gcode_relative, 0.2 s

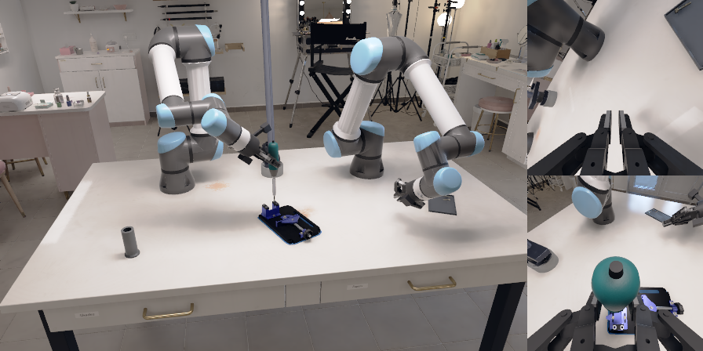R 363 -49 223, -32 68 -66, 91 42 0, 35. L 438 403 82, -79 -9 -61, 43 63 -65, 10. Camera 1625 -211 785, -89 9 -44, 12 99 -3

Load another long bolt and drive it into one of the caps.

T1 G91 G1 X0.0 Y0.0 Z-0.5 A0.0 B0.0 C0.0 S25.0
T2 G91 G1 X-13.7 Y34.7 Z-3.7 A-3.5 B-8.1 C-9.7 S10.0
